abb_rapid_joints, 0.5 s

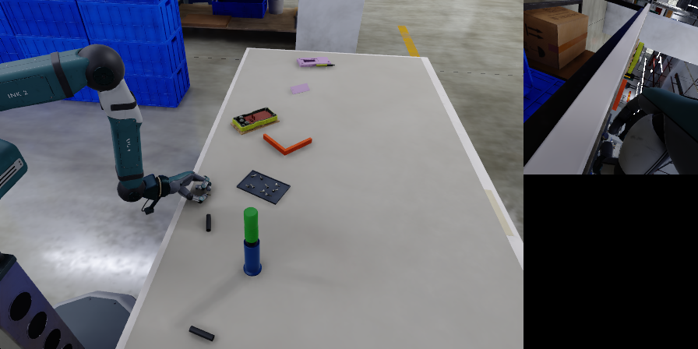R joints 56 80 109 -82 -71, 342 -459 770, -7 -91 -42, 99 -11 8, 6, tips 18 32 107, 18 62 108, 6 43 74. Torso joints 710. Base. Camera -426 -730 1551, 74 10 -66, 14 -99 0
MoveAbsJ [55.6,79.7,109.3,-82.5,-70.8], vmax, fine, tool0;
g_MoveTo 6.2;
Set_thumb [17.8,31.6,106.8];
Set_index [18.0,62.3,107.9];
Set_middle [6.3,43.3,74.3];
Set_torso [710.3];
Set_base [0.0,0.0,0.0];

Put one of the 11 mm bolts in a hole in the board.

MoveAbsJ [55.6,80.7,108.4,-82.5,-70.9], vmax, fine, tool0;
g_MoveTo 5.9;
Set_thumb [17.4,31.6,106.6];
Set_index [17.1,62.3,108.1];
Set_middle [6.0,43.4,74.0];
Set_base [-0.2,0.0,0.0];
